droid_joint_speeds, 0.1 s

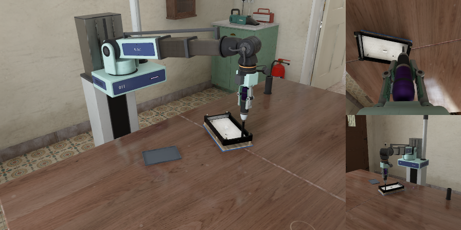R joints -14 96 131 131 -1 -96 -66, 746 170 185, 0 -1 -100, 99 -17 0, 32. Torso joints 605. Base. Camera 1396 -670 658, -72 53 -44, 61 79 -5

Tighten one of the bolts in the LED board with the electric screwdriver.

[0.00, -0.01, 0.004, 0.003, 0.00, 0.01, 0.00, 0.76, 0.000, 0.000, 0.000, 0.00]
